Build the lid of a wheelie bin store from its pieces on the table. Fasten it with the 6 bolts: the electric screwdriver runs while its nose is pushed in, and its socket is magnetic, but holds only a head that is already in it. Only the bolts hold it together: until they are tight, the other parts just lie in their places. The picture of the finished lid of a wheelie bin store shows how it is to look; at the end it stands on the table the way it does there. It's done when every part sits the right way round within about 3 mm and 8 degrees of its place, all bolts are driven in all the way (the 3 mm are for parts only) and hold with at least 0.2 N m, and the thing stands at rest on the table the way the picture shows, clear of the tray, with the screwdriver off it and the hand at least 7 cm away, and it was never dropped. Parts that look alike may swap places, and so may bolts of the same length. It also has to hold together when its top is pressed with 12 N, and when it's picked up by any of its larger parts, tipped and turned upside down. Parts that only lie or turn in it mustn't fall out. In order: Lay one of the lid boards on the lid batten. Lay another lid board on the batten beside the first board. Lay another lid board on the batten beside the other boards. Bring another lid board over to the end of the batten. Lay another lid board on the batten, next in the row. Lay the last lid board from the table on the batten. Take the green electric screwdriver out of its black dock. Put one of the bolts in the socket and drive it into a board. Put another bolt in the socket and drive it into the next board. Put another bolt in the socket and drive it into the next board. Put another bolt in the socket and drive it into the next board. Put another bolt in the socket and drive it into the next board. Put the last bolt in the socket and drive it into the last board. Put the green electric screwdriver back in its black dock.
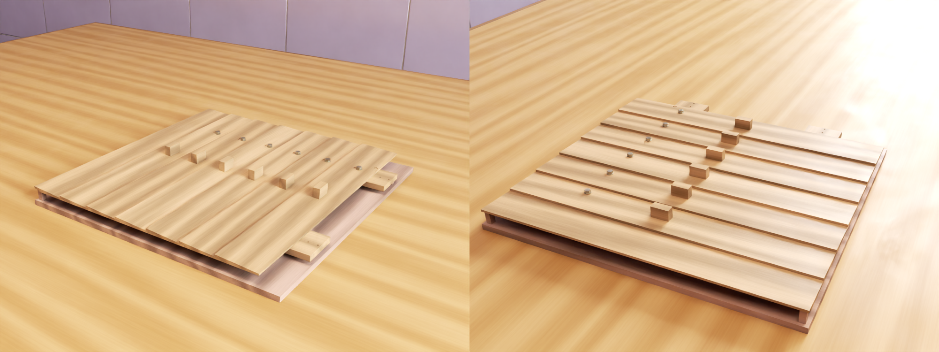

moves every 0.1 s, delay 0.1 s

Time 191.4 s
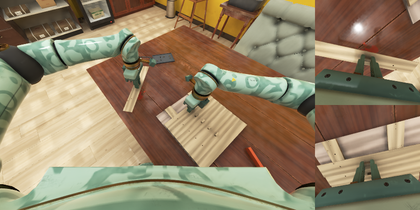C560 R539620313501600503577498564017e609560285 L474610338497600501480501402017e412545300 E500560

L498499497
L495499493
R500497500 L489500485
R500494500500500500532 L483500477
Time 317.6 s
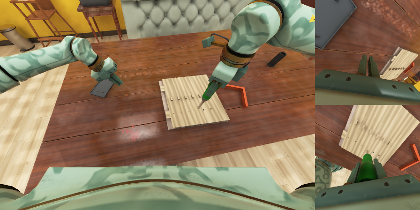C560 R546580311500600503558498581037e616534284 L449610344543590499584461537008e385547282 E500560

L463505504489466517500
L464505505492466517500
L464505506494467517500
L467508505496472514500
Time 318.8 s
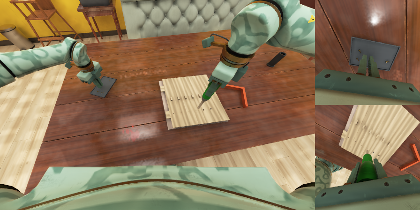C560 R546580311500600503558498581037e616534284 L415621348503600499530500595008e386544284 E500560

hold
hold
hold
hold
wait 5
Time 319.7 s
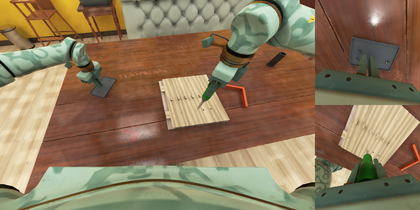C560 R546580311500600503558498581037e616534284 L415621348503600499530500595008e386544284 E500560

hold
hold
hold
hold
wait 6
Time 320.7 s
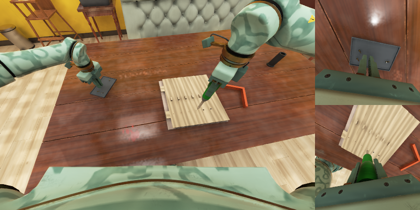C560 R546580311500600503558498581037e616534284 L415621348503600499530500595008e386544284 E500560

hold
hold
hold
hold
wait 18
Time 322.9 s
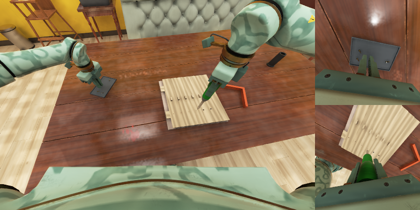C560 R546580311500600503558498581037e616534284 L415621348503600499530500595008e386544284 E500560

hold
hold
hold
hold
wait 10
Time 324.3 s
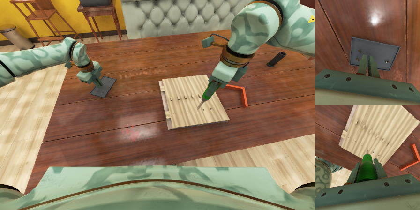C560 R546580311500600503558498581037e616534284 L415621348503600499530500595008e386544284 E500560

hold
R500503500 L500500498500496500500
R500508501 L499501497500491500500
R500511501 L498503495500484500500
R500511500 L498504493500477500500
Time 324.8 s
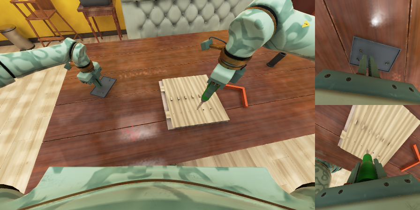C560 R546582311500600503558498581037e616535284 L414621348503600500522500598008e386545284 E500560

R500509499 L498504492500474499500
R500505500 L498504492500474499500
R501502500 L498506493499478500500
R502500500 L498507495500485500500
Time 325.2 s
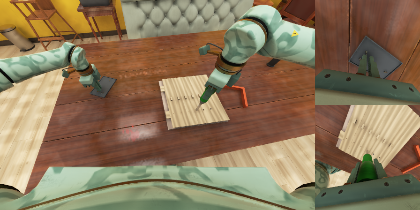C560 R546586312500600503558498581037e616537284 L413624344504600501484500599008e384547281 E500560

R500499500 L499507497500492500500
R498499500 L500505498
R498499499 L500502500
R500498497 L500501500500500500493
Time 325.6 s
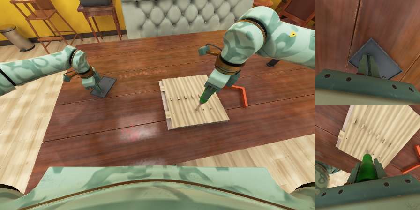C560 R546587312500600503558498581037e616538284 L413626343504600501473500596008e383549281 E500560

R502498498
R503499501
R500500502
R497499501
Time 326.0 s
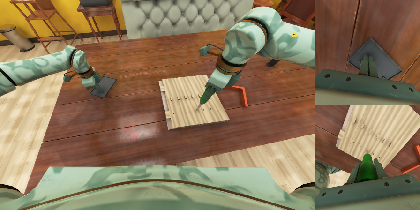C560 R546587312499600503558498581037e616538283 L413626343504600501473500596002e384549281 E500560

R497499499
R500499499
R501499499
R501499499
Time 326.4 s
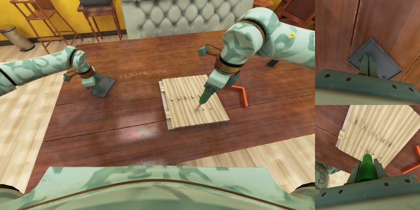C560 R546587312500600503558498581037e616538284 L413626343504600501473500596002e384549281 E500560

hold
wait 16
R500500499
R500502499
hold
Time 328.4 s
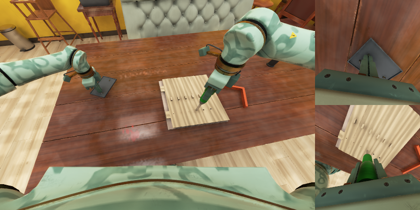C560 R546587312500600503558497581037e616538284 L413626343504600501473500596002e384549281 E500560

R500502499
R500502499
hold
R500502499
hold
R500503499
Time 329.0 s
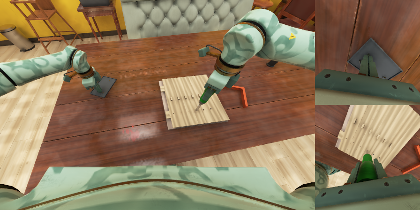C560 R546587312500600504558497581037e616538284 L413626343504600501473500596002e384549281 E500560

hold
hold
hold
R500502500
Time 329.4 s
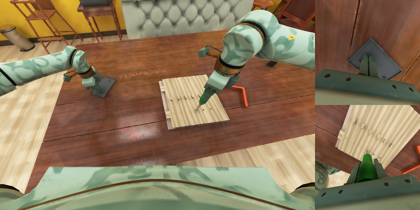C560 R546588312500600503558497581037e616538284 L413626343504600501473500596002e384549281 E500560

hold
R500503500
hold
R500502499
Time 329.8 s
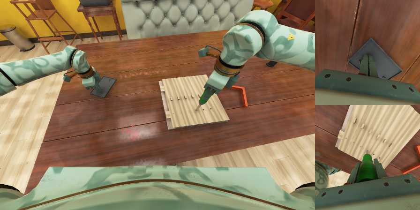C560 R546588312500600503558498581037e616538284 L413626343504600501473500596002e384549281 E500560

hold
R500502499
R500503499
hold
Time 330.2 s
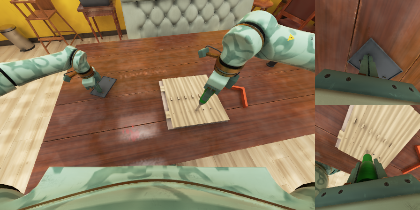C560 R546588312500600504558497581037e616538284 L413626343504600501473500596002e384549281 E500560

hold
R501502500
hold
R501503500
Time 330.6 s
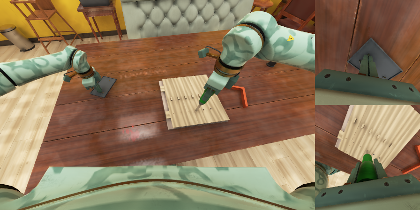C560 R546588312500600504558497581037e616538283 L413626343504600501473500596002e384549281 E500560

R500503500
hold
hold
hold
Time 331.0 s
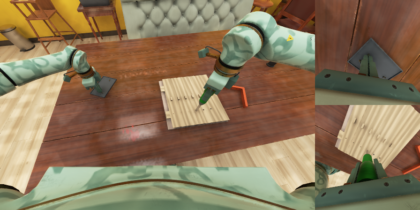C560 R546588312500600503558498581037e616539284 L413626343504600501473500596002e384549281 E500560

R500503499
hold
hold
hold
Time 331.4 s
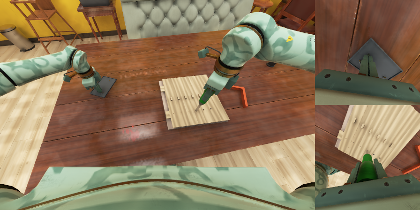C560 R546589312500600503558497581037e616539284 L413626343504600501473500596002e384549281 E500560

hold
hold
R500503500
hold
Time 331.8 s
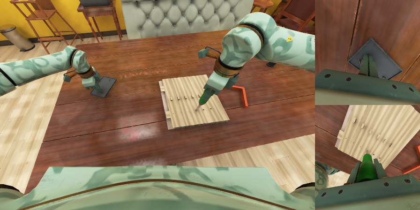C560 R546589312500600503558497581037e616539284 L413626343504600501473500596002e384549281 E500560

hold
hold
hold
R500503500
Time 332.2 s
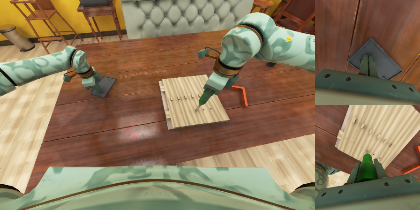C560 R546589312500600503558498581037e616539284 L413626343504600501473500596002e384549281 E500560

hold
hold
hold
hold
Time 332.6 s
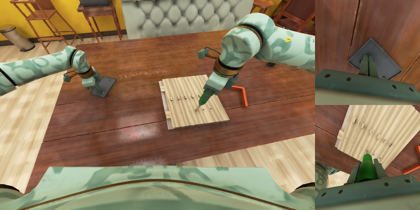C560 R546589312500600503558498581037e616539284 L413626343504600501473500596002e384549281 E500560

hold
hold
hold
R500503500
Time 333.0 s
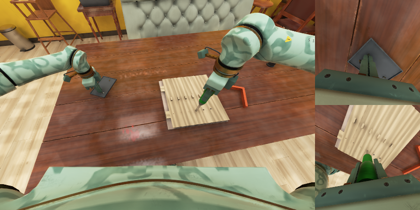C560 R546589312500600503558498581037e616539284 L413626343504600501473500596002e384549281 E500560

hold
hold
hold
Re501496500
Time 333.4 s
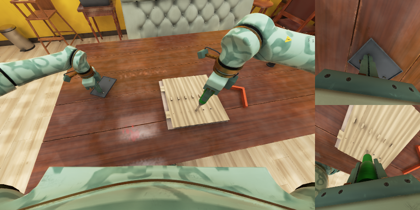C560 R546589312500600503558498581037e616539284 L413626343504600501473500596002e384549281 E500560

hold
R500501499500499500500
R500498499500498500500
R500497500500497500500
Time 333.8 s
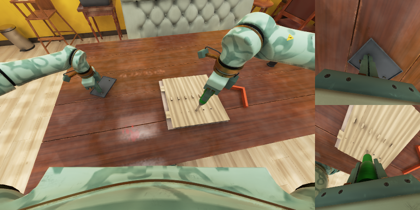C560 R546589311500600503558497582037e616537284 L413626343504600501473500596002e383548281 E500560

R500496500
R500494500
R500492500
R500494500
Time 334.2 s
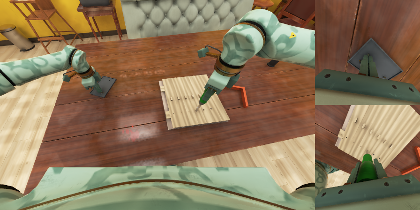C560 R546587311500600503555498583037e616536283 L413626343504600501473500596002e383548280 E500560

hold
hold
R500498499
hold
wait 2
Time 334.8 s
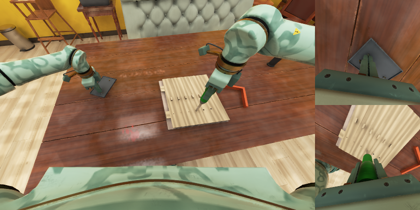C560 R546586311500600503555498583037e616535283 L413626343504600501473500596002e383548281 E500560

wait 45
R499497500 L500499499
R498494500500501500500 L500496499
R495487502500504500500 L501491499500502499500
R489480505500509500500 L504485498501505498500
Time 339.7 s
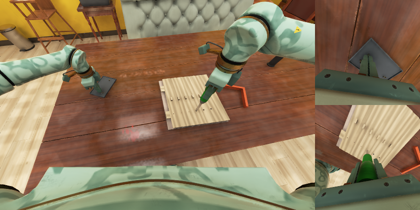C560 R545584311500600503557498582037e616535284 L413625342504600501474500596002e383548280 E500560

R480474509500514500500 L508480498501510496500
R471470514500520500500 L513477498501517493500
R465470518500525500500 L520477498502524490500
R462471521501527500500 L524481498504530488500e497492498
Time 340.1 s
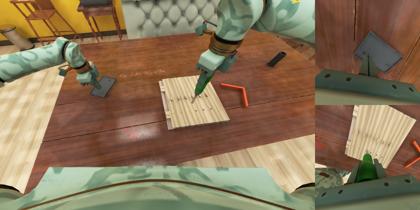C560 R536573317501600502575498566037e608530290 L418616342512599501493500600002e381545279 E500560

R461472522501527500500 L528485497506533487500
R460472522501527500500 L530489497507533486500
R460474522501527500500 L533492497509533486500
R462478521501524500500 L534494497511533486500
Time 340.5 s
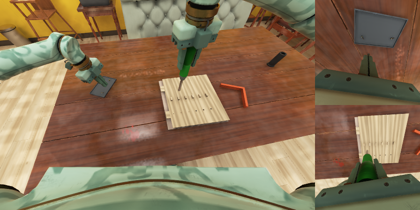C560 R520562327503600502595497531037e590524300 L431611342531595500540488591002e380544278 E500560

R468485518501519500500 L535495495513533486500
R475496513501513500500 L534496495514532486500
R483503509501508500500 L534496495516531486500
R490507505 L534496495518530485500
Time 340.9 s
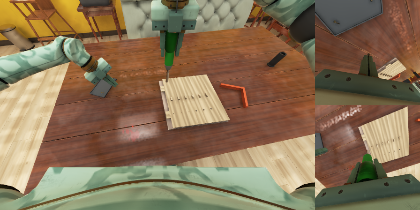C560 R508558334504600501600496506037e574520304 L446609341548588498572462558002e381547279 E500560

R495505502 L535496495520529485500
R499502500 L535496495521528486500
L535495495522527486500
L535495496523526486500
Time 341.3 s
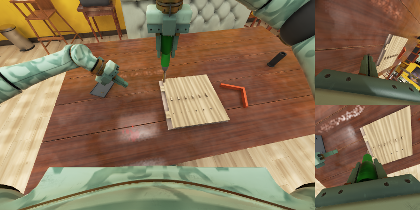C560 R506560335504600502600496504037e571521305 L462607339564577498576436509002e383553279 E500560

L535495496525525486500
L534495496527523486500
L534494496528522486500
L534494497529520486500
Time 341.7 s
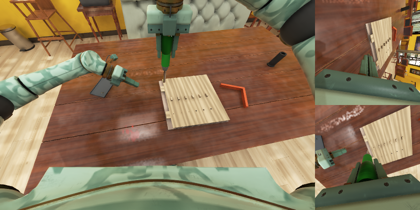C560 R506560335504600502600496504037e571521305 L478604337578563498556429457002e387560280 E500560

L534495497530518486500
L534494495531517486500
L533493494531516486500
L532493494532514486500
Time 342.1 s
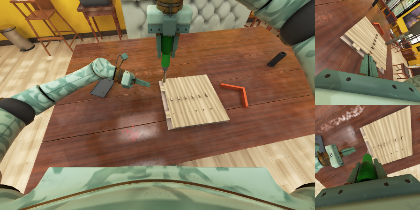C560 R507560335504600502600496504037e571521305 L492601335588547500526450417002e393570280 E500560

L531494495532512486500
L528494497529510488500
L523495498523507491500
L515496498516504493500
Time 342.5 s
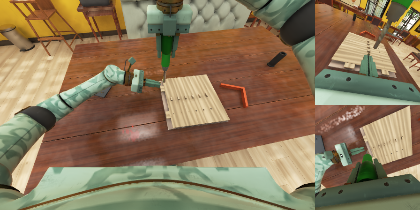C560 R507560335504600502600496504037e571521305 L505599333595530501504488401002e401580279 E500560

L508497497509502496500
L503498498504501498500
hold
L500500499500500500500
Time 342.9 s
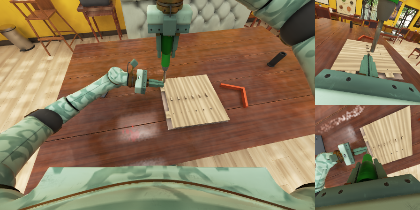C560 R507560335504600502600496504037e571521305 L508598332597524501501500400002e405584278 E500560

hold
hold
L500499500
hold
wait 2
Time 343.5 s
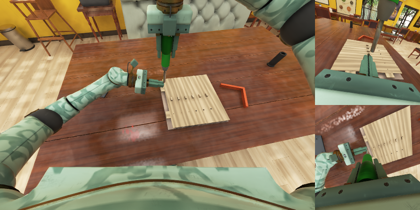C560 R507560335504600502600496504037e571521305 L508598333597525501501500400002e405584278 E500560

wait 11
R500499500
R499500503
R498502505
R498502504
R499502501 L500499499
